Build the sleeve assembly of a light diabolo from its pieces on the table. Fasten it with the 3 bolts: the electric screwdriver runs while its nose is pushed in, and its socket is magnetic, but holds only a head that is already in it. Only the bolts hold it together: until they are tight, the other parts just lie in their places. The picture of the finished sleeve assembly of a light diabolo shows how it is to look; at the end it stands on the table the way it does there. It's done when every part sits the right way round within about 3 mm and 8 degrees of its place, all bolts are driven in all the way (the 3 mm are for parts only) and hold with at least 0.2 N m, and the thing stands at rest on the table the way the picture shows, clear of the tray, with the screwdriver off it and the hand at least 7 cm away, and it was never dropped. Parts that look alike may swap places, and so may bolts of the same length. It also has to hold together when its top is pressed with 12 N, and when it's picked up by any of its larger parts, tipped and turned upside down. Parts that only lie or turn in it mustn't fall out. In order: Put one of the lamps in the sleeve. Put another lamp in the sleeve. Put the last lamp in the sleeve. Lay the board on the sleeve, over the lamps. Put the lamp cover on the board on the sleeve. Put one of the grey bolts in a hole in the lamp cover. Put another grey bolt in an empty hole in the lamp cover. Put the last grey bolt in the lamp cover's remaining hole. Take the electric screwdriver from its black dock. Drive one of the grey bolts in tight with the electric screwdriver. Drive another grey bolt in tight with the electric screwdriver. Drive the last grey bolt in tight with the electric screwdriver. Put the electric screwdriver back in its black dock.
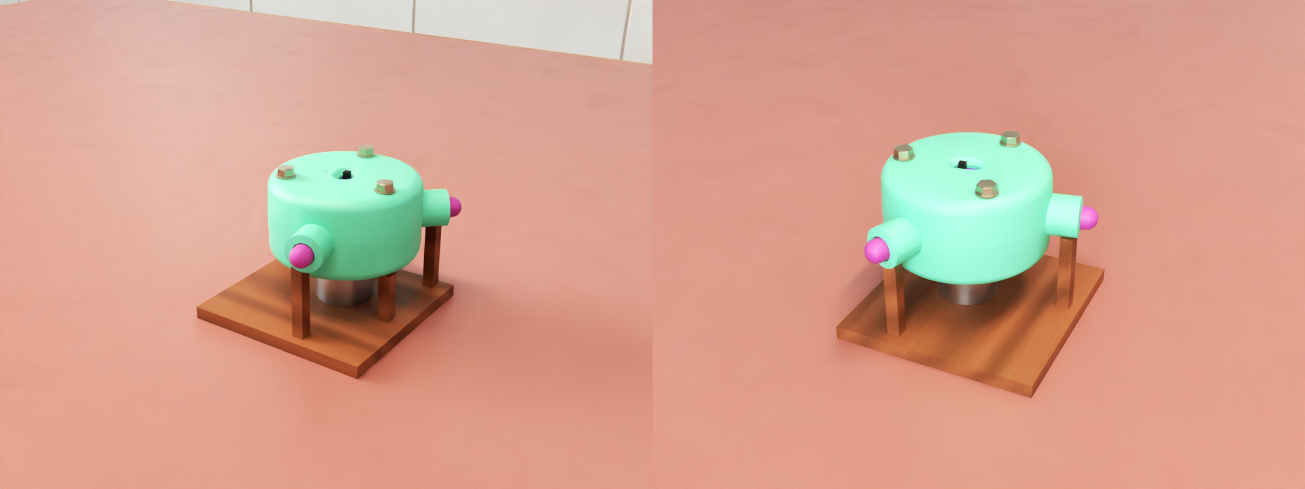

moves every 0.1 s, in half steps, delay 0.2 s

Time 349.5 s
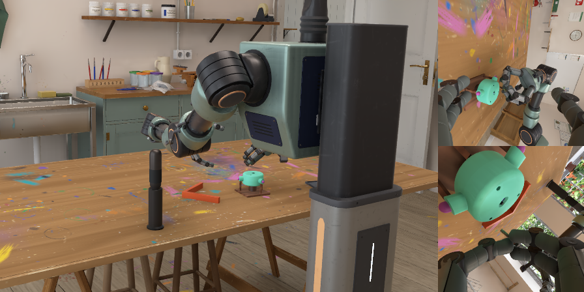C513 R523618714421543456509437423000t500494628i512506630m488506629e604596668 L496605713582535546529406520110t500564646i512437647m488437647e481578614

R501510498
R501508498
hold
hold
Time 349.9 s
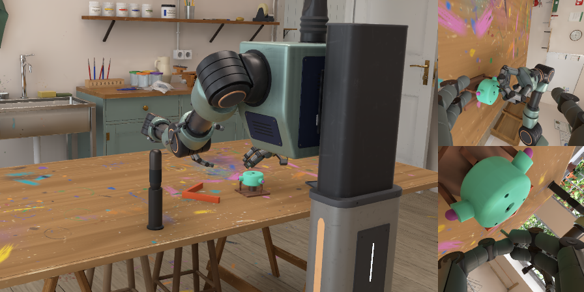C513 R523620715421543456509437423000t500494628i512506630m488506629e603596668 L496605713582535546529406520110t500564646i512437647m488437647e481578614

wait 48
R499498497
R499500497498500499500
R499500497499500497500
R499502496499500497500
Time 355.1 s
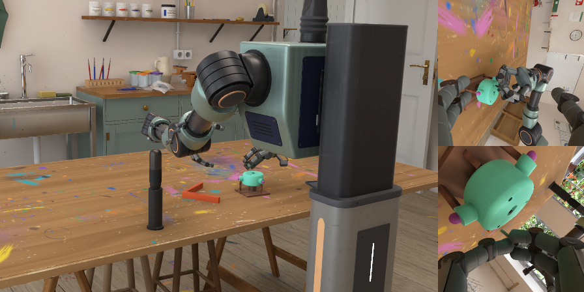C513 R523621715421543456509437423000t500494628i512506630m488506629e603596668 L496605713582535546529406520110t500564646i512437647m488437647e481578614

hold
R499502497498502499500
hold
R499500496
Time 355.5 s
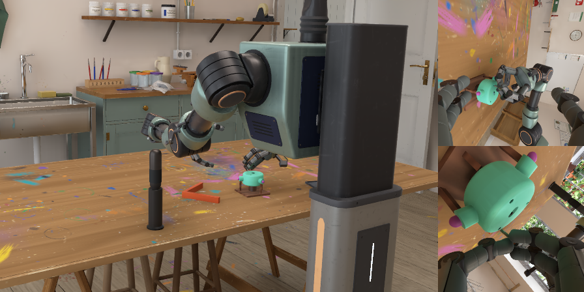C513 R523622715422543455508436424000t500494628i512506630m488506629e603596668 L496605713582535546529406520110t500564646i512437647m488437647e481578614

R499500496
hold
R498500499499500504500t500501500
R500498500495500509500i500499500
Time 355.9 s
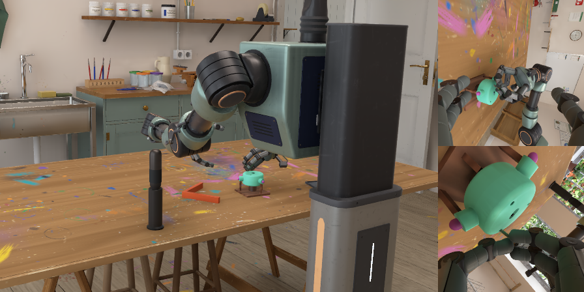C513 R523622714422543455507435424000t500495628i512506630m488506629e603597668 L496605713582535546529406520110t500564646i512437647m488437647e481578614

R503498499493500512500m500499500
R504498499492500516500t500501500
R504500499489500519500
R503500499488500521500i500499500
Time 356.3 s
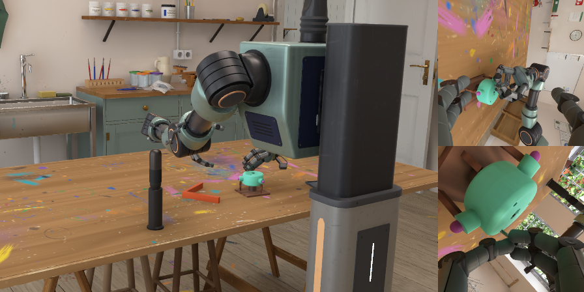C513 R523622715420538454511434426000t500495628i512505630m488505629e602596668 L496605713582535546529406520110t500564646i512437647m488437647e481578614

R503500499488500521500i500498499m500499500
R504498499489500519500
R504498499491500518500
R503498499492500516500t500501500
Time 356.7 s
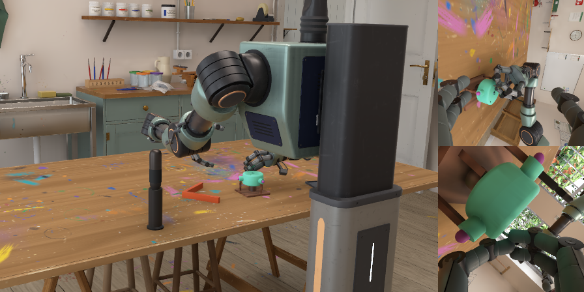C513 R523623715415522452521430432000t500496628i512505630m488505629e601595670 L496605713582535546529406520110t500564646i512437647m488437647e481578614

R503498499493500514500
R501498498494500511500
Rm500499500
R499498496499500502500
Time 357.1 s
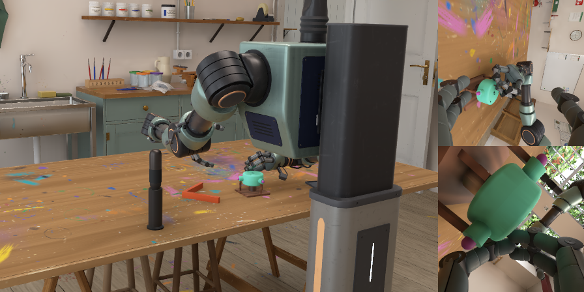C513 R524622716413508451529429436000t500496628i512505630m488504629e598594671 L496605713582535546529406520110t500564646i512437647m488437647e481578614

R501498496
hold
Rt500501500
hold
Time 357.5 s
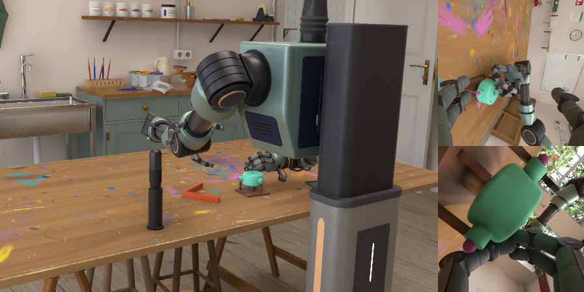C513 R524622716413505451532429438000t500496628i512504630m488504629e598593672 L496605713582535546529406520110t500564646i512437647m488437647e481578614

hold
Ri500498500
hold
hold
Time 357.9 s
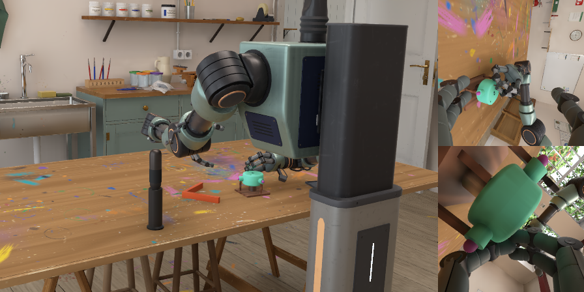C513 R524623716413505451532429438000t500497628i512504630m488504629e598593672 L496605713582535546529406520110t500564646i512437647m488437647e481578614

Rt500501499i500498499m500499500
hold
hold
hold
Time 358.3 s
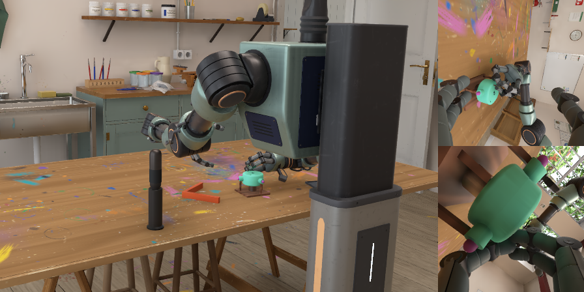C513 R524622716413505451532429438000t500497628i512504630m488504629e598593672 L496605713582535546529406520110t500564646i512437647m488437647e481578614

hold
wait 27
Rt500501500
hold
hold
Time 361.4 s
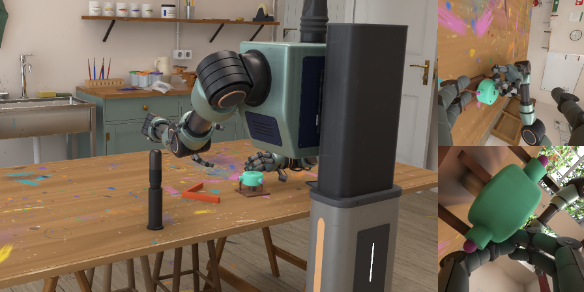C513 R524623716413505451531429438000t500497628i512504630m488503629e598593672 L496605713582535546529406520110t500564646i512437647m488437647e481578614

hold
Ri500499500
Rt500499500i500501500
Rt500498500i500502500m500502500
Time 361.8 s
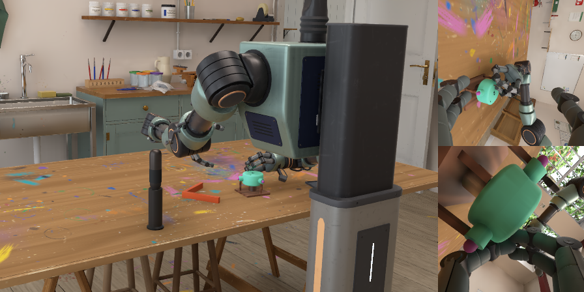C513 R524623716413505451531429438000t500497628i512504630m488503629e598593672 L496605713582535546529406520110t500564646i512437647m488437647e481578614

Rt500497500i500503500m500503500
Rt500496500i500504500m500505500
Rt500496500i500504500
Rt500496501m500503501
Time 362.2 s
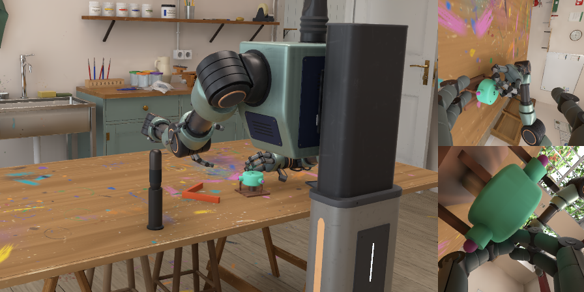C513 R524623716413505451532429437000t500495628i512506630m488505629e598593672 L496605713582535546529406520110t500564646i512437647m488437647e481578614

Rm500502501
hold
Rt500499500
Rt500498500i500502500m500502500
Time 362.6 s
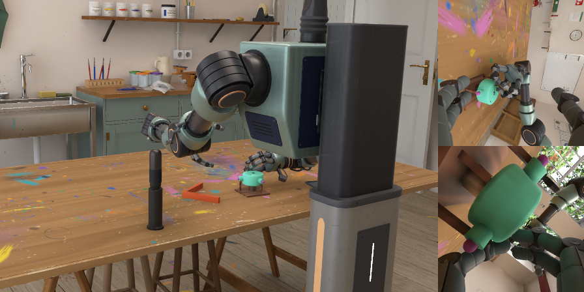C513 R524623716413505451532429437001t500490629i512509630m488509630e598593672 L496605713582535546529406520110t500564646i512437647m488437647e481578614

Rt500498500
Rt500498500
hold
Rt500498500i500502500m500502500
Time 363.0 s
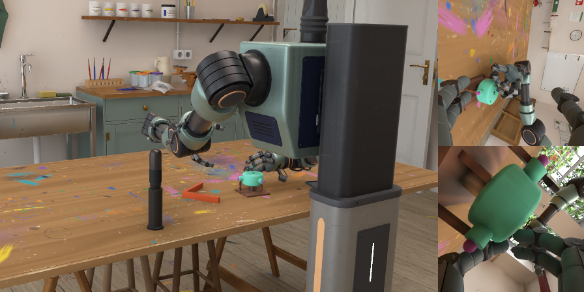C513 R524623716413505451532429437005t500489629i512511630m488510630e598593672 L496605713582535546529406520110t500564646i512437647m488437647e481578614

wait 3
R499496497t500498500i500502500m500502500
R499494496
R499488496
R501482496
R503478499
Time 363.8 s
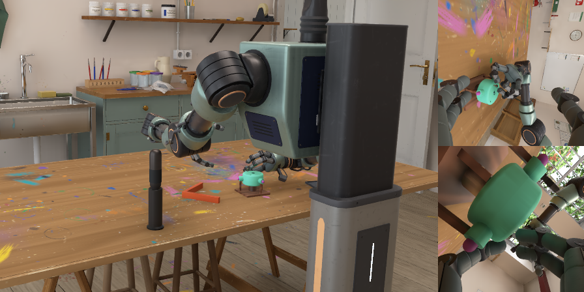C513 R524622716413505450532429437011t500485629i512514631m488513630e598593672 L496605713582535546529406520110t500564646i512437647m488437647e481578614

R506476502
R508476503
R506482500
R505488498
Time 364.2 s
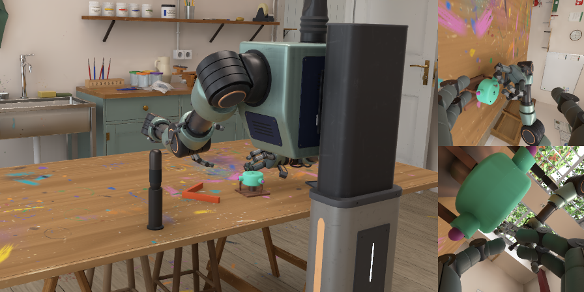C513 R525619716413505451531429437012t500485629i512514631m488514630e600594671 L496605713582535546529406520110t500564646i512437647m488437647e481578614

hold
hold
hold
hold
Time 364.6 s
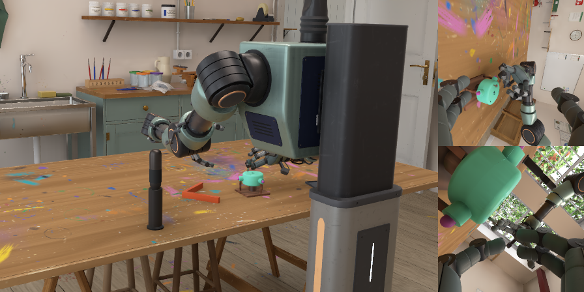C513 R526616716413505451531429437012t500485629i512514631m488514630e601594671 L496605713582535546529406520110t500564646i512437647m488437647e481578614

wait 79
R501498498499500497500t500499500m500501500
R504498499493502491500
R511500500485504484500t500499500i500501500m500502500
R522504499472506471500m500501500
R530504500462508458500t500499500i500502500m500501500
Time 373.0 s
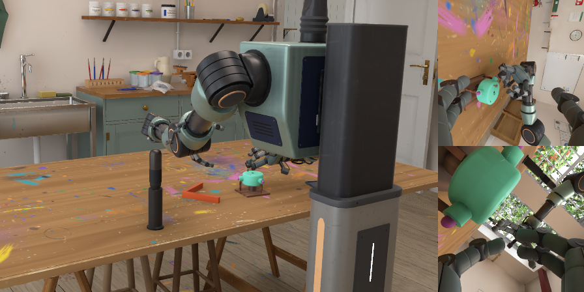C513 R526617717413506451529427439013t500484629i512514631m488515630e601594671 L496605713582535546529406520110t500564646i512437647m488437647e481578614

R537504503453510449500m500501500
R539504504449514443500t500498500
R542504502449518443500i500501500m500501500
R542504502449520443500i500501500m500501500
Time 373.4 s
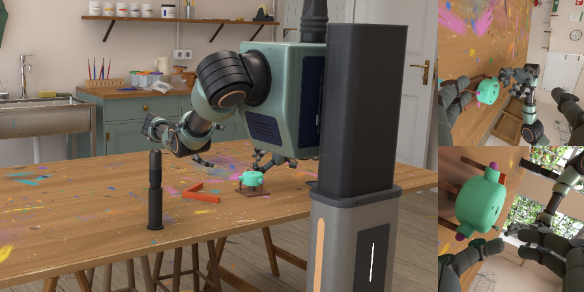C513 R532618717414518453504409459015t500483629i512516631m488516630e608594670 L496605713582535546529406520110t500564646i512437647m488437647e481578614

R542506502449524443500m500501500
R537506505449528443500t500499500i500501500m500502500
R537504503450532445500i500501500
R537504503452534446500t500498500i500502500
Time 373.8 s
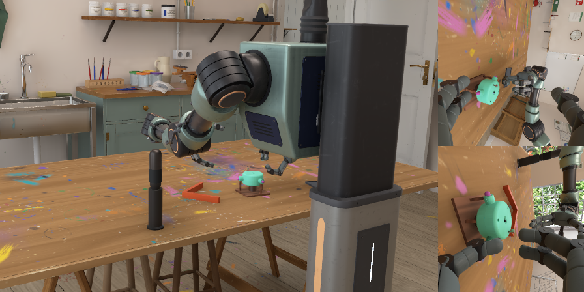C513 R541620718418536455461408498018t500482629i512517631m488517630e616593670 L496605713582535546529406520110t500564646i512437647m488437647e481578614

R539506504453536447500
R537508503455540447500m500501500
R537508505457544448500
R538508506459546449500t500499501i500501500m500502500
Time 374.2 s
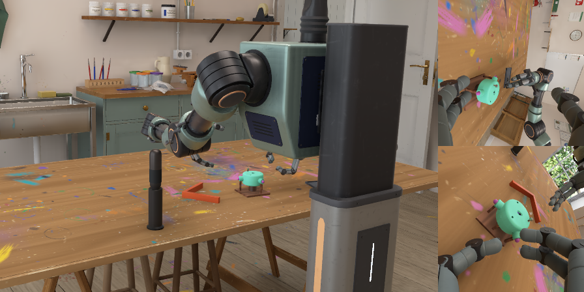C513 R549622720425551459434436539021t500480629i512519631m488518631e622591669 L496605713582535546529406520110t500564646i512437647m488437647e481578614

R541506504459548449500m500501500
R542506502463550450500t500498500i500501500m500501500
R540506502466554453500t500499500i500501500m500501500
R540506502467558452500
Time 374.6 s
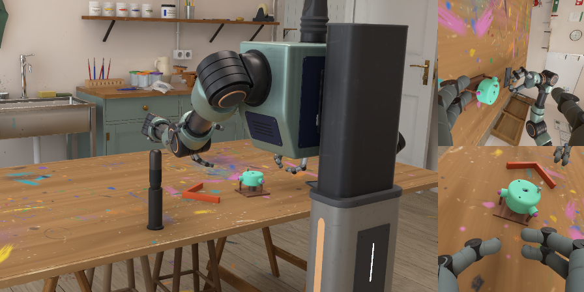C513 R557625721434566464437478575023t500479630i512520631m488520631e628589669 L496605713582535546529406520110t500564646i512437647m488437647e481578614

R537506503468560454500
R535508504472560456500
R535508502475562459500
R538506501477566459500
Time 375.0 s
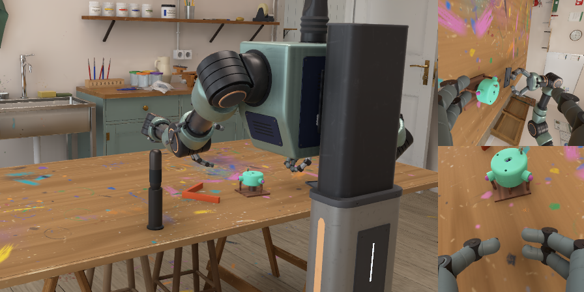C513 R566627722446579471471515595025t500478630i512520631m488521631e633587668 L496605713582535546529406520110t500564646i512437647m488437647e481578614

R538506501478568460500
R537506505482568462500
R537508505485568465500
R538506506487572465500
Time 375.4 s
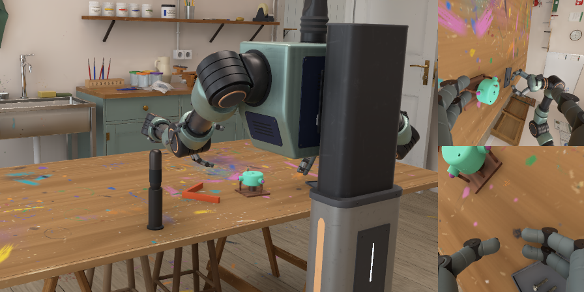C513 R574629724459589479524533592025t500478630i512521631m488521631e637585667 L496605713582535546529406520110t500564646i512437647m488437647e481578614

R539504504491572467500
R537504503493574468500
R539506504496576469500
R541506504498576471500
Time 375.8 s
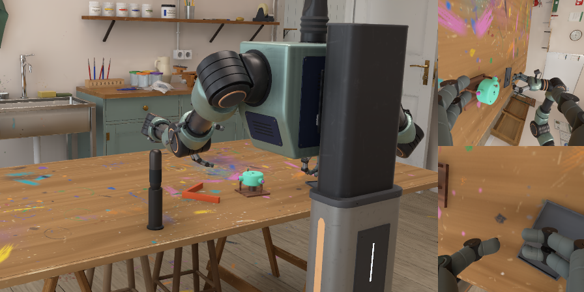C513 R582631725473596487571528564025t500478630i512521631m488521631e640584666 L496605713582535546529406520110t500564646i512437647m488437647e481577614

R539506504501574475500
R537508505505572476500
R528510504505558481500
R521512501504544484500
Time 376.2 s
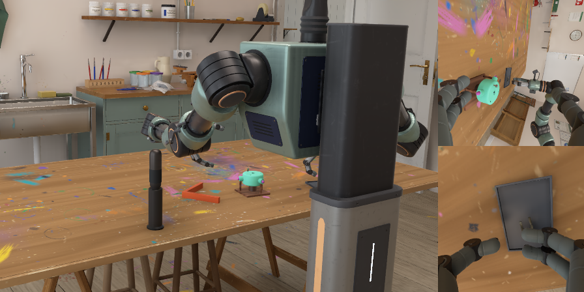C513 R591633727489599496598511516025t500478630i512521631m488521631e643583665 L496605713582535546529406520110t500564646i512437647m488437647e481577614

R513510498502526490500
R505508498501512496500
R501502496501504498500
hold
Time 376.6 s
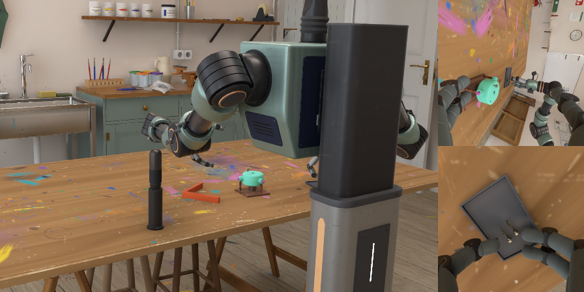C513 R595636728500600500599500483025t500478630i512521631m488521631e642585664 L496605713582535546529406520110t500564646i512437647m488437647e481577614

hold
hold
hold
hold
hold
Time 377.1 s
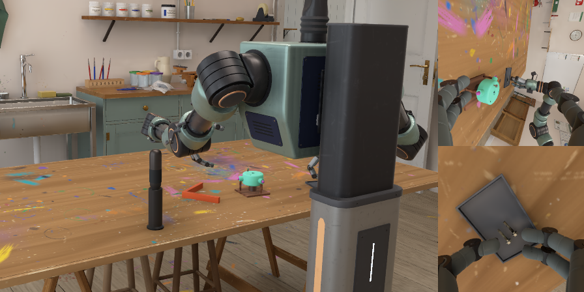C513 R596636728501600500598499482025t500478630i512521631m488521631e642585663 L496605713582535546529406520110t500564646i512437647m488437647e481577614

hold
hold
R501498498
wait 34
R499498497t500496500i500504500m500504500
R496502499
R491506501
R487510502
R487512502t500499500
R492512499500498500500
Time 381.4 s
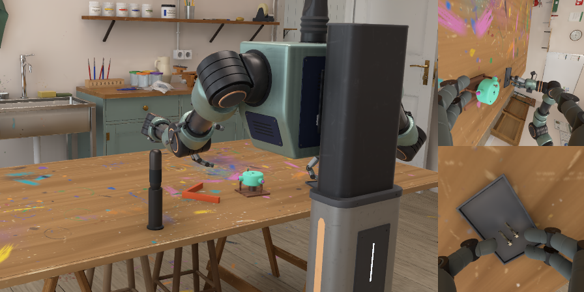C513 R595637728500600500598500482032t500475630i512524631m488524631e640586663 L496605713582535546529406520110t500564646i512437647m488437647e481577614

R496508501
R496506501
R497502503
R496500505
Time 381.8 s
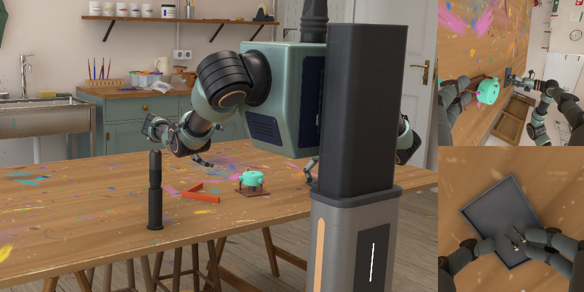C513 R593640729501600500598499483033t500474630i512524631m488525631e637589663 L496605713582535546529406520110t500564646i512437647m488437647e481577614

R495496507
R495496509
R495496509
R495498509
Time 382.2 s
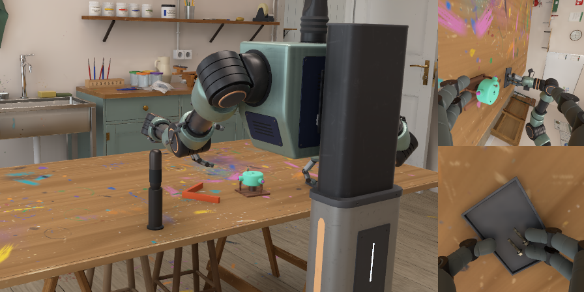C513 R592641730500600500598500483034t500474630i512524631m488525631e634590664 L496605713582535546529406520110t500564646i512437647m488437647e481578614

R493498508
R493498506
R494496504
R496492505
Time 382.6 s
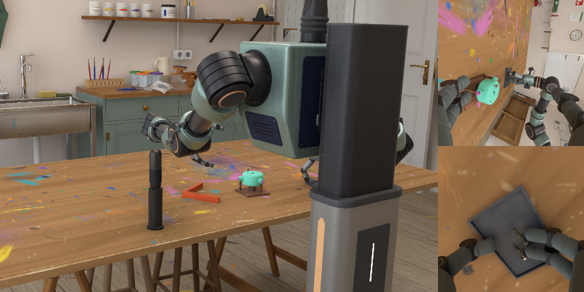C513 R591641733501600500598499483034t500474630i512524631m488525631e631591665 L496605713582535546529406520110t500564646i512437647m488437647e481578614

R499490504
R504490499
R509486493
R514484486
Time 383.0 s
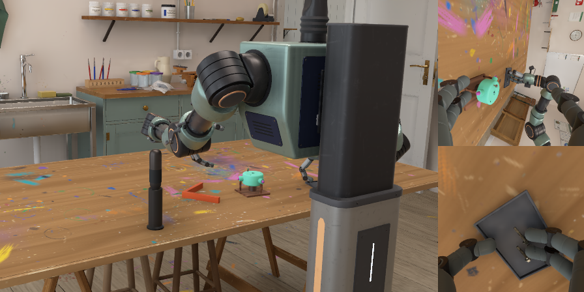C513 R590640734501600500598499483034t500474630i512524631m488525631e630591666 L496605713582535546529406520110t500564646i512437647m488437647e481578614

R514482484
R512486490
R507490492
hold
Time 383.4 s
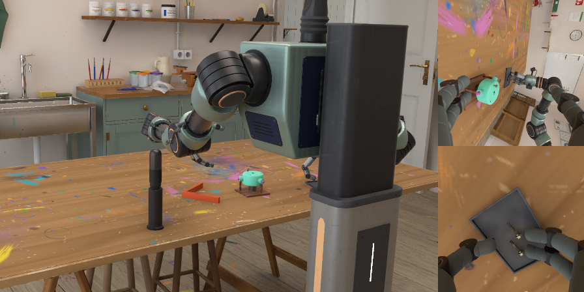C513 R592637733501600500598499483034t500474630i512524631m488525631e634589665 L496605713582535546529406520110t500564646i512437647m488437647e481578614

R501496496
hold
hold
hold
hold
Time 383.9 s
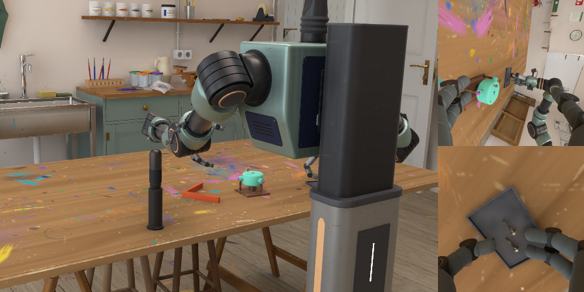C513 R594636732501600500598499482034t500474630i512524631m488525631e636587665 L496605713582535546529406520110t500564646i512437647m488437647e481577614

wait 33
Rt500507500i500494500m500494500
R501500498t500513500i500488500m500488500
R501504498500502500500t500506500i500494500m500494500
R501508498500504500500t500502498i500497498m500497498
R501510498502504501500t500506495i500494496m500494496
R501512498502504501500t500512493i500490495m500490495
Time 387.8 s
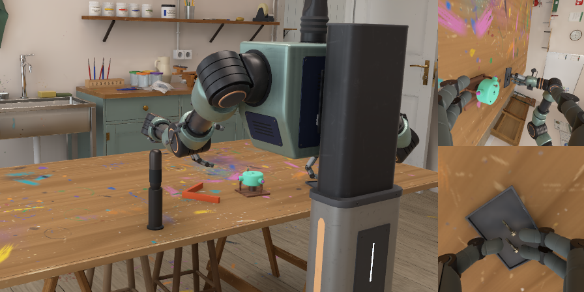C513 R594637732501600500598499482016t500483630i512516631m488517631e636588665 L496605713582535546529406520110t500564646i512437647m488437647e481578614

R499512497i500491496
R498512499500502500500t500508497i500493497m500493498
R497510501t500504500i500495499m500495499
R498506499t500493507i500505505m500505505
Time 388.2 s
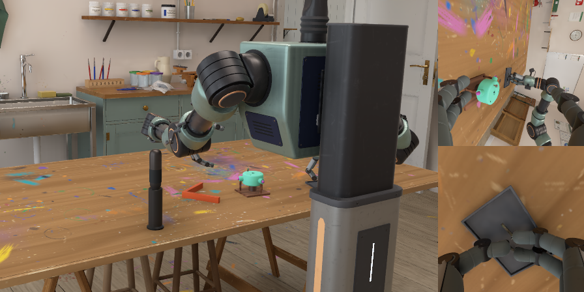C513 R594640732500600500598500479000t500492623i512508626m488509626e635589664 L496605713582535546529406520110t500564646i512437647m488437647e481578614

R499504497
hold
hold
hold
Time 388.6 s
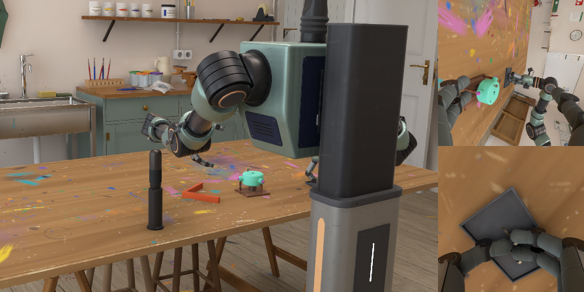C513 R593642732500600500598500479002t500490628i512509629m488510629e634590664 L496605713582535546529406520110t500564646i512437647m488437647e481578614

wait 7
R499498497
R499500497
hold
R501500498t500502500i500498500m500498500
Rt500503499m500498499
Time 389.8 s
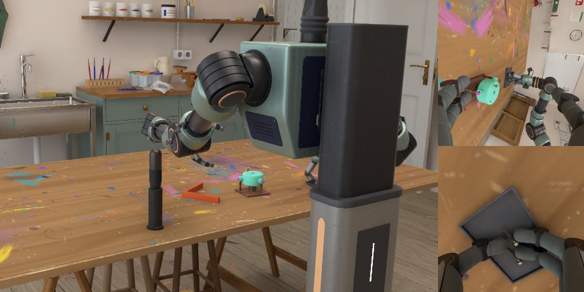C513 R593642732500600500598500479007t500487630i512512631m488512631e634590664 L496605713582535546529406520110t500564646i512437647m488437647e481578614

Rt500505498i500497499m500497499
Rm500497499
R499500497t500499501i500500501m500500501
Ri500501501
R499498497
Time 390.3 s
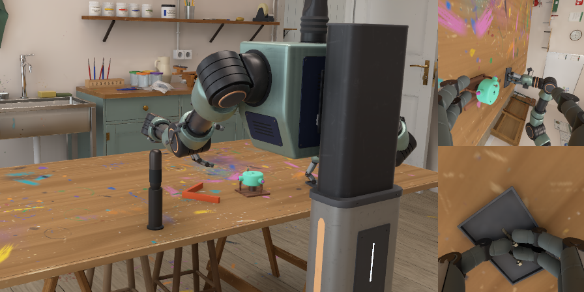C513 R593643732500600500598500479000t500492628i512509630m488509630e634590664 L496605713582535546529406520110t500564646i512437647m488437647e481577614

R501498498t500498501i500502501
Rm500502501
Rt500498501
hold
Ri500501501
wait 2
Rt500504501i500496501m500496501
Rt500505500i500495500m500495500
Ri500495500m500495500
R499498497t500501499i500499499m500499499
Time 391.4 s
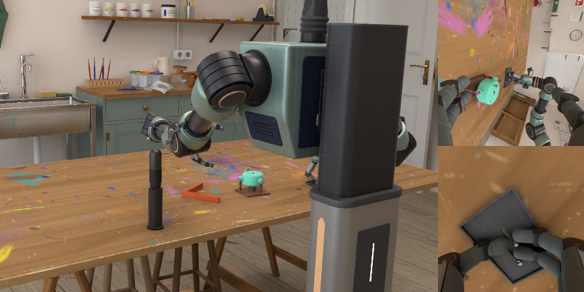C513 R593642733500600500598500479003t500489630i512510631m488510631e634590664 L496605713582535546529406520110t500564646i512437647m488437647e481577614

Rt500502498i500498499m500498499
hold
R501498498
hold
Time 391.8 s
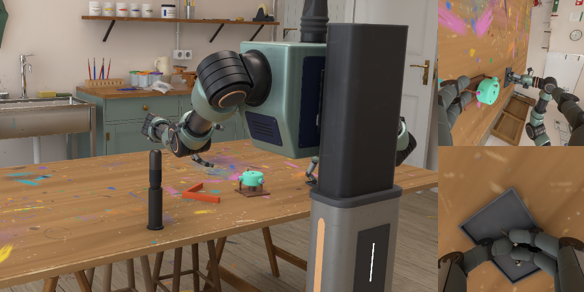C513 R593642733500600500598500479000t500493629i512506630m488506630e634590664 L496605713582535546529406520110t500564646i512437647m488437647e481577614

Ri500498499
hold
hold
hold
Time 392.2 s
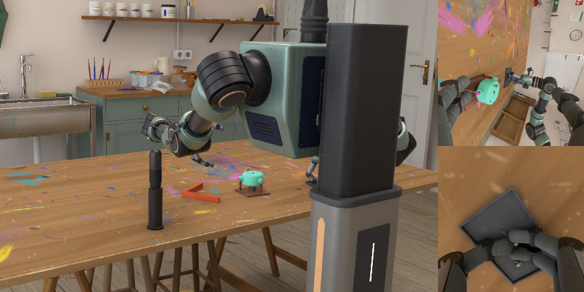C513 R593642733500600500598500479000t500494628i512505630m488504630e634590664 L496605713582535546529406520110t500564646i512437647m488437647e481577614

hold
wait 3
R499492496t500501500
R499486497
R495478496501490503500
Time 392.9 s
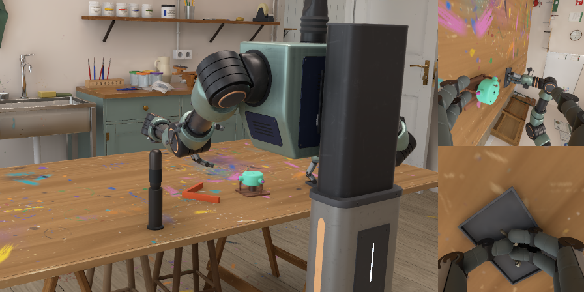C513 R593642733500600500598500479000t500494628i512505630m488504630e634590664 L496605713582535546529406520110t500564646i512437647m488437647e481577614

R488472491504478506500t500502499
R479472488507460509500
R474476484510446514500
R468480484513434516500i500498499
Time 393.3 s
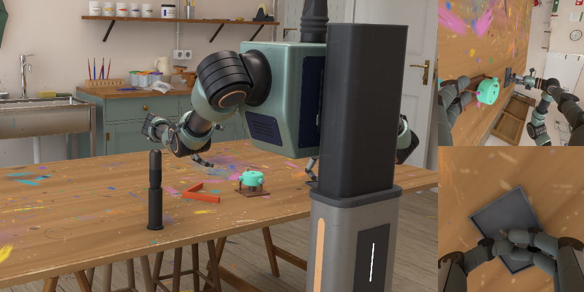C513 R592638732498600502599503489000t500494629i512505630m488504630e636589664 L496605713582535546529406520110t500564646i512437647m488437647e481577614

R465482485515428516500
R461482486519424518500
R461482486522426516500
R459484483525426513500
